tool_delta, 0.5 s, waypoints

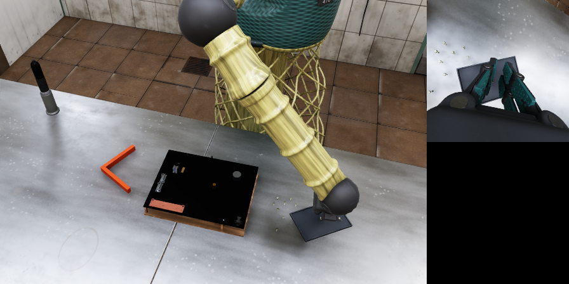R 306 947 650, 12 87 48, 99 -4 -16, 16. Base. Camera 1762, 0 73 69, 100 0 0

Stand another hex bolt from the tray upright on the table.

R506507493476492470504 B500500500
